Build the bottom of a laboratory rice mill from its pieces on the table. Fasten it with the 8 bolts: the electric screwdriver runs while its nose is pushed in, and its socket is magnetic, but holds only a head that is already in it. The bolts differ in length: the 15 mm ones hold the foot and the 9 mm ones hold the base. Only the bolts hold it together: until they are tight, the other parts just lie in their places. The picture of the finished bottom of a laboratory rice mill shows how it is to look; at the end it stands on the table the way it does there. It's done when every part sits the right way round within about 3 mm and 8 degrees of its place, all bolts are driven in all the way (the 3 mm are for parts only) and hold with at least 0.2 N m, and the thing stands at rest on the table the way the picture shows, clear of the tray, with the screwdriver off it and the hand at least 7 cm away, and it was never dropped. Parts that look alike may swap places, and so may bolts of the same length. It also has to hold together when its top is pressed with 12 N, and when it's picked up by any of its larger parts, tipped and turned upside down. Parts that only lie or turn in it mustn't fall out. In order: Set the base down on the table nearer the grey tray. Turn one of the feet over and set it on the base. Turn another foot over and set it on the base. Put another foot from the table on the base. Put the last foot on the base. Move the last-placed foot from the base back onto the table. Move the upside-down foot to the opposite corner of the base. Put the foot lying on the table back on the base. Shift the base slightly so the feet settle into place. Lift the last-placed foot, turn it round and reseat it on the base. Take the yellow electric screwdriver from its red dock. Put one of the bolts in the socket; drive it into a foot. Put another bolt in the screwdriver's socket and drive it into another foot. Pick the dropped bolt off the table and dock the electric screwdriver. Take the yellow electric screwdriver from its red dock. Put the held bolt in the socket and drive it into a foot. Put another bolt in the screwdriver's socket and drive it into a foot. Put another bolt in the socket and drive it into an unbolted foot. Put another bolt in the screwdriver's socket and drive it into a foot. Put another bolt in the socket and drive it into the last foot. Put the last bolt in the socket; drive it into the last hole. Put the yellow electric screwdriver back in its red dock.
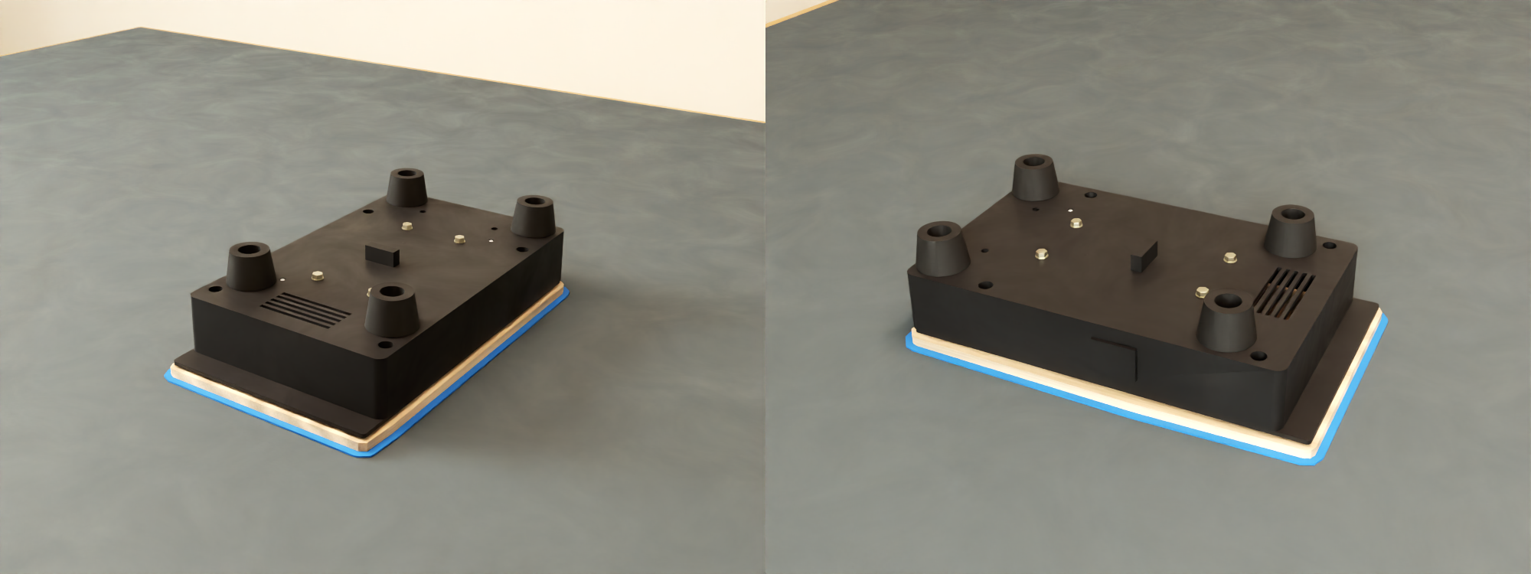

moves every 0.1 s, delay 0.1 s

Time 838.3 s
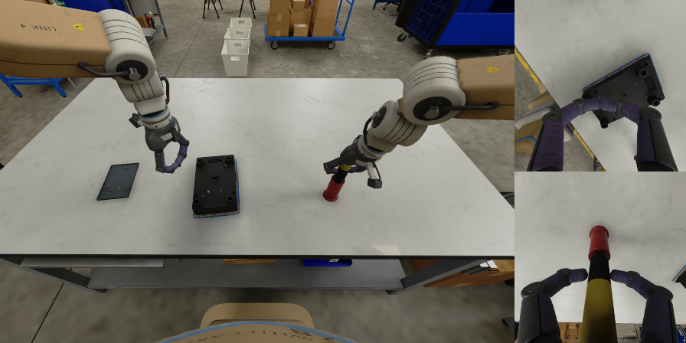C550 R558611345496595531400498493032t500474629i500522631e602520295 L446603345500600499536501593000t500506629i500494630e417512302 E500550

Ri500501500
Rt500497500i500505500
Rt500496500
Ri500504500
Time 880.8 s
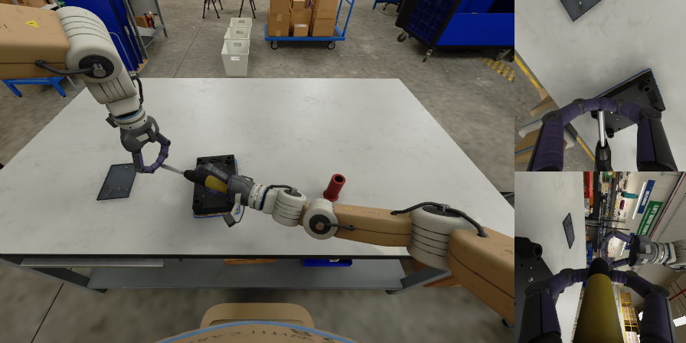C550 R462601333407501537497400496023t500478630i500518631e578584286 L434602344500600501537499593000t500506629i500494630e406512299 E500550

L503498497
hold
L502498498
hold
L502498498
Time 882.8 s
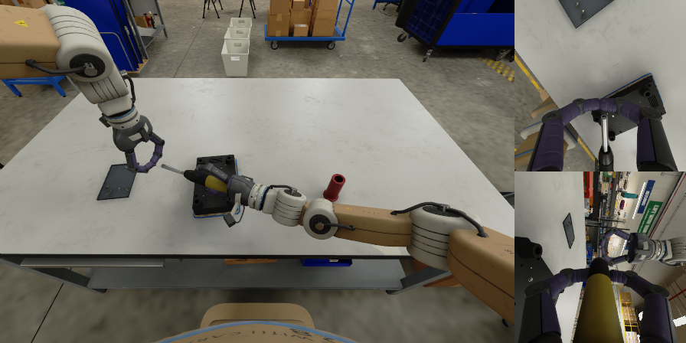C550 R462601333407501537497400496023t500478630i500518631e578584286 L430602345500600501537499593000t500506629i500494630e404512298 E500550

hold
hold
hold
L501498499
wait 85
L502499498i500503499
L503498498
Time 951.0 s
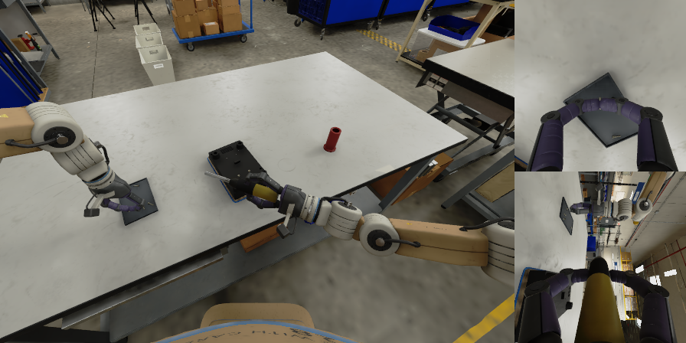C550 R491602327408499539501400500023t500478630i500518630e603581277 L406634328501600500400501498000t500507629i500493629e381537290 E500550

hold
hold
hold
hold
hold
hold
hold
hold
hold
hold
hold
hold
Li500517487
hold
hold
hold
hold
hold
hold
Lt500491494
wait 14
Ri500471481
hold
hold
hold
hold
hold
Li500517486
hold
hold
hold
hold
hold
hold
hold
hold
hold
R500498499
R497498501 L501496499
R493498502 L501493499t500491495
R489498504 L501489499500501500500
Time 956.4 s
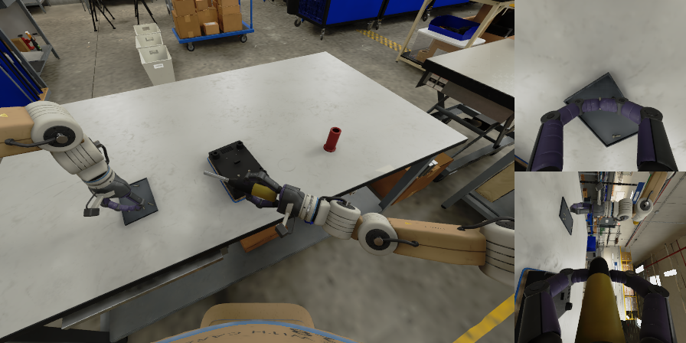C550 R490602328408499539501400500023t500478630i500518630e603581278 L406633328501600500400501498000t500507629i500493629e381536290 E500550

R485498506500500501500 L502485500500502500500
R484498507 L505483501500507500500
R485498506 L509482502500513500500
R488498505 L515483505500520500500
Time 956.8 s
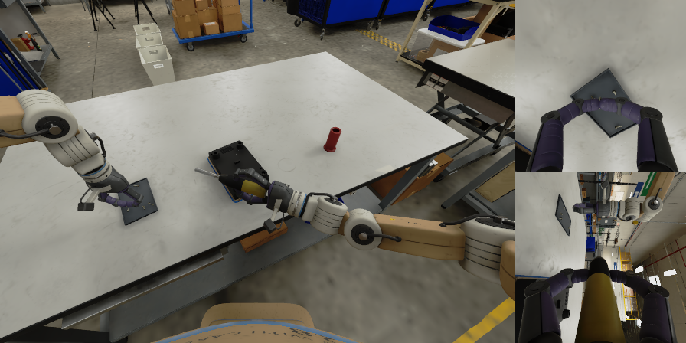C550 R484602330408498539502400500023t500478630i500518630e597583280 L408628329501600500400501506000t500507629i500493629e381534289 E500550

R491498504 L519484507500525501500
R495498503 L522485508500529501500
R497497500 L523486508500530500500e520488513
R499498499 L522486507500530500500
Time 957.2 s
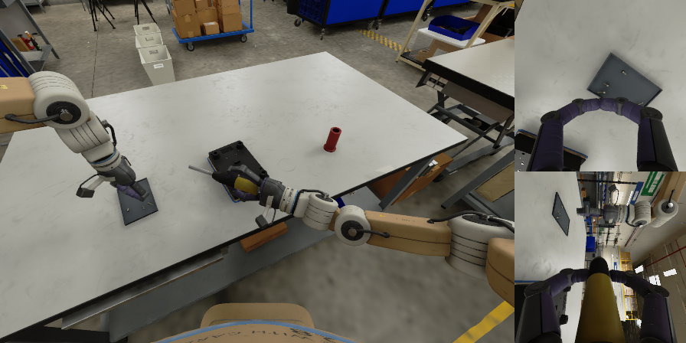C550 R480602332408498539502400500023t500478630i500518630e593584281 L416622332500600500410501543000t500507629i500493629e386530293 E500550

L523485508500531500500
L523486507500531500500
L524485507500531500500
L523486506500531500500
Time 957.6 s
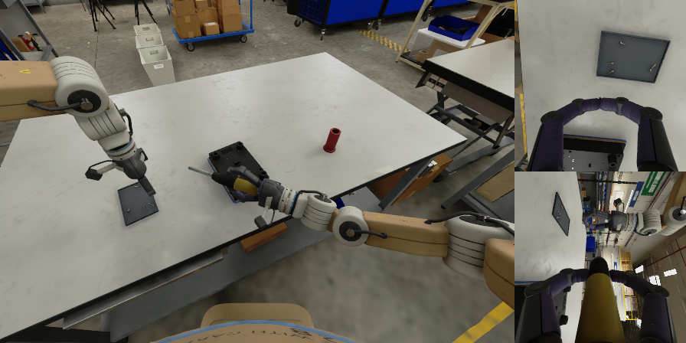C550 R480603333408498539502400500023t500478630i500518630e592584281 L425617336500600499439501579000t500507629i500493629e394525297 E500550

L522487506500530500500
L522486507500531499500
L522485508501531499500
R500498499 L522486507501530500500e525487505
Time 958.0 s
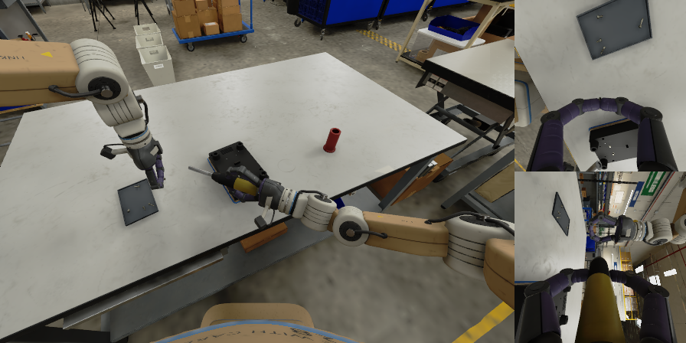C550 R480603332408498539502400500023t500478630i500518630e592584281 L434612340501600499480501598000t500507629i500493629e402521300 E500550

L521487507500530500500
L519487507500527500500
L517488506500524500500
L513491504501518500500
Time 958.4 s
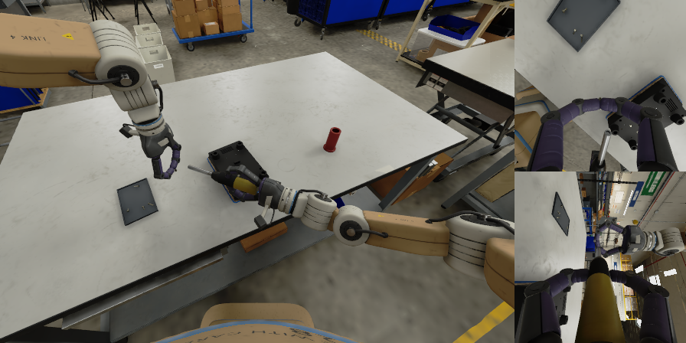C550 R479602332408498539502400500023t500478630i500518630e592584281 L443606343500600499522501598000t500507629i500493629e412515302 E500550

L508493502501511500500
R500498499 L503496500500505500500
L501498499500502500500
hold
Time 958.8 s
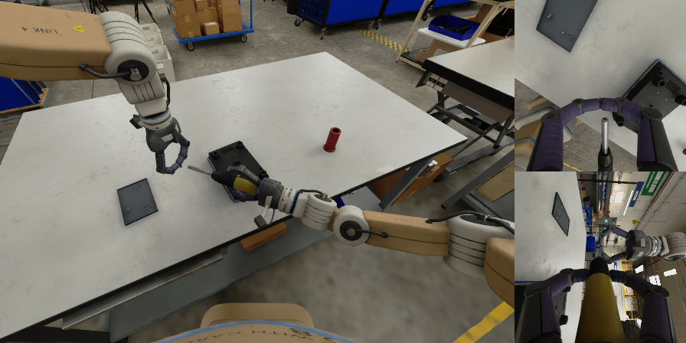C550 R480602332408498539502400500023t500478630i500518630e592584282 L446604345500600499536501593000t500507629i500493629e416513302 E500550

hold
hold
hold
Li500518485
hold
Lt500492495
hold
hold
hold
hold
hold
hold
hold
hold
hold
hold
hold
hold
hold
hold
hold
hold
hold
hold
hold
hold
hold
hold
Lt500492496
hold
hold
hold
hold
hold
hold
hold
hold
hold
hold
hold
hold
hold
hold
hold
Li500518484
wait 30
R501498499501500499500 L501498498
R501497499 L503498498
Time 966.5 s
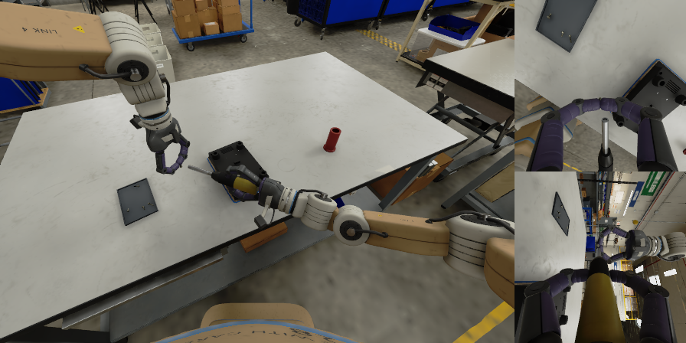C550 R480602332408498539502400500023t500478630i500518630e592584282 L446604345500600499536501593000t500507629i500493629e416513302 E500550

R501497499500500498500 L504499497
R502496499500499497500 L503499497
L502499497
R501497499500500499500
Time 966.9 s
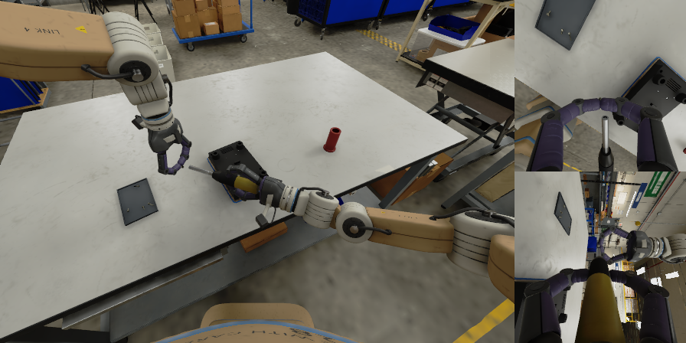C550 R480601333408501538499400499023t500478630i500518631e593582282 L447604344500600499536501593000t500507629i500493629e417513302 E500550

R500497498500500499500 L501499498
hold
R500498499 Li500518483
hold
hold
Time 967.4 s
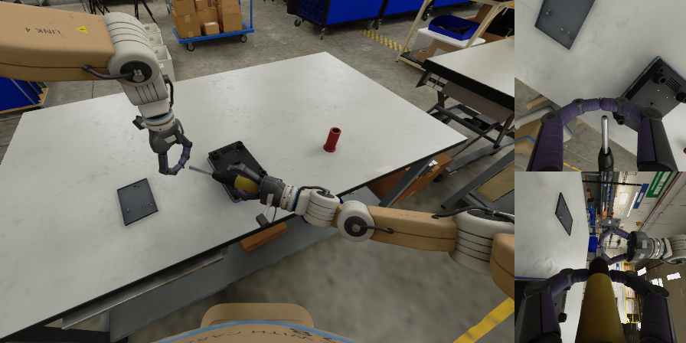C550 R480601332408502538498400500023t500478630i500518631e593581283 L448604344500600499536501593000t500507629i500493629e417513302 E500550

hold
hold
hold
hold
hold
Lt500493497
hold
hold
hold
hold
hold
hold
hold
hold
hold
hold
hold
hold
hold
hold
hold
hold
Li500519483
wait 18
Li500519482
hold
hold
hold
hold
hold
hold
hold
hold
hold
hold
hold
hold
hold
L502498498499500500500
L504498498
L506498499498500501500
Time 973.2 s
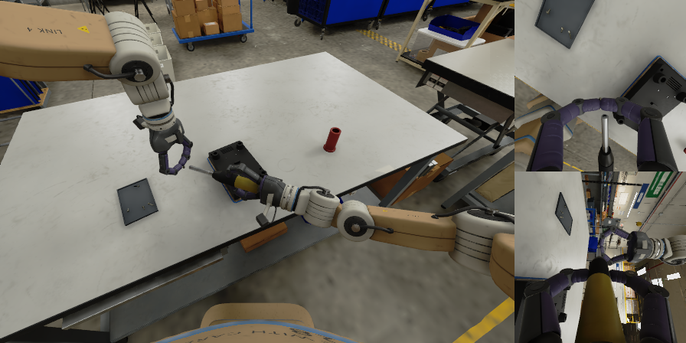C550 R480601332408502538498400500023t500478630i500518631e593581283 L448604344500600498536501593000t500507629i500493629e418513302 E500550

L507498499
L507498499498500501500
L506498499
L504498498
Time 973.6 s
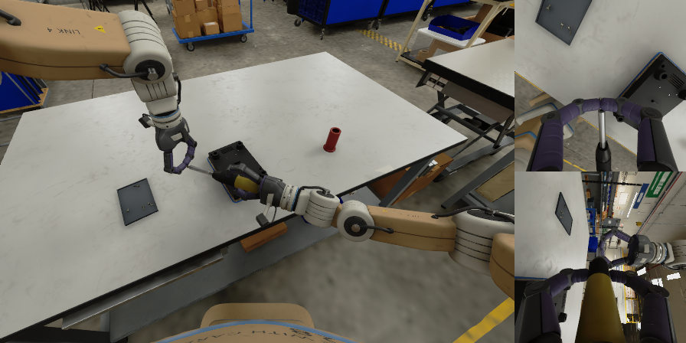C550 R480601332408502538498400500023t500478630i500518631e593581283 L451604344499600496536505593000t500507629i500493629e422514303 E500550

L503499498
L502499498
L502499498
L501498498
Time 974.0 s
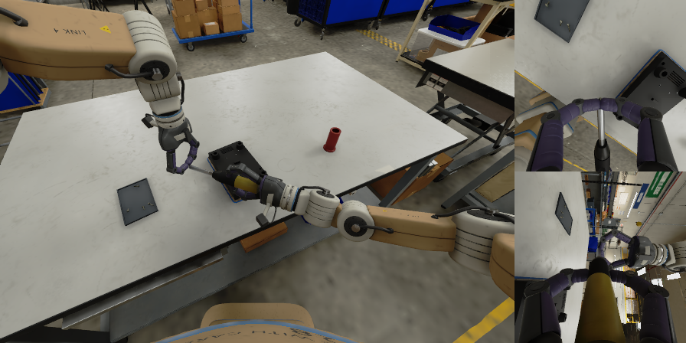C550 R480601332408502538498400500023t500478630i500518631e593581283 L452604344499600496536505593000t500507629i500493629e424514303 E500550

hold
hold
hold
Lt500493498
hold
hold
hold
hold
hold
hold
hold
hold
hold
hold
hold
hold
Li500519481
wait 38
Lt500495498i500517484
Lt500498499i500508494
Lt500501500i500499500
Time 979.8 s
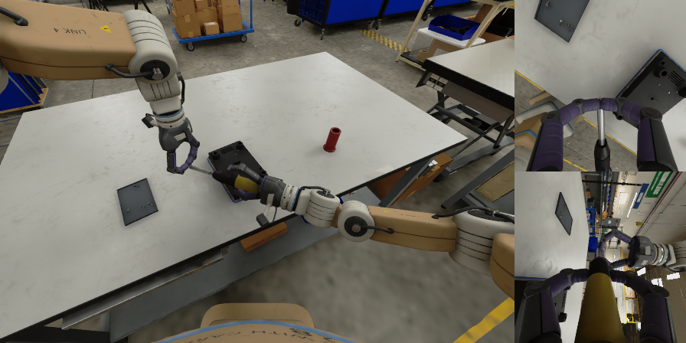C550 R480601332408502538498400500023t500478630i500518631e594581283 L452603344499600496536505593000t500507629i500493629e424514303 E500550

Lt500502500i500497500
Lt500502500
L500499498i500498500
Lt500504501i500496501
Lt500504501
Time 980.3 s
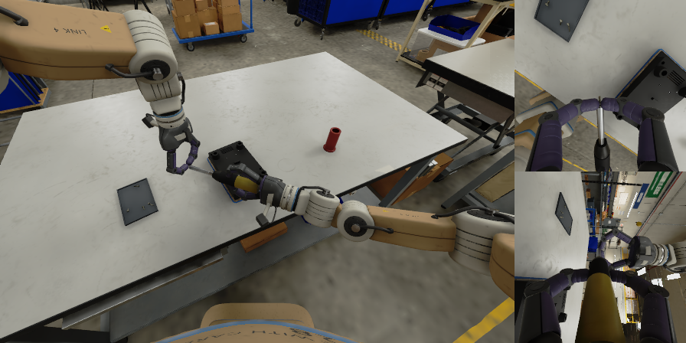C550 R480601332408502538498400500023t500478630i500518631e593581283 L453603344499600496536504593002t500509629i500491629e424514303 E500550

Lt500504501i500497501
Lt500502500
hold
L498498499i500499500
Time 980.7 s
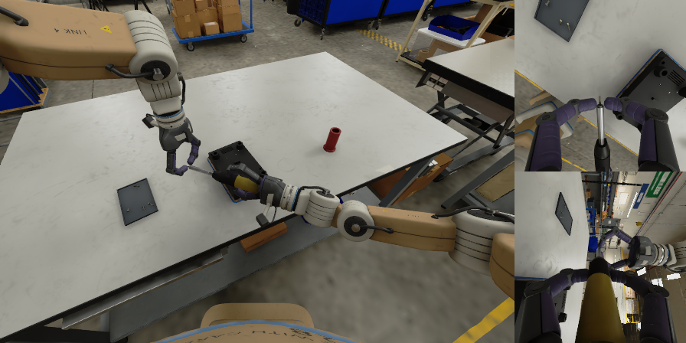C550 R480601332408502538498400500023t500478630i500518631e593581283 L453603344499600496536505593009t500513630i500488630e424514303 E500550

L496497499
L492495501
R501498498 L487493503t500501500i500499500
R505498498500500498500 L482492504500499500500
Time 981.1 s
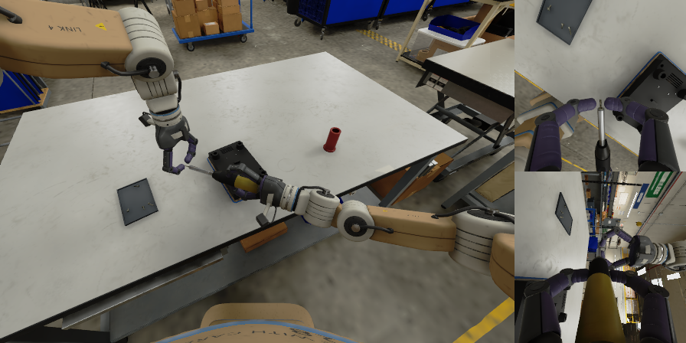C550 R480601332408502538498400500023t500478630i500518631e593581283 L450602345499600496536505593010t500514630i500487630e423513303 E500550

R510497499499499496500 L479491505500497500500t500502500i500498500
R518493501497497493500 L478494504500490500500
R525489501496496489500 L478498501500481500500t500502500i500498500
R531485504495495484500 L480503496501472500500
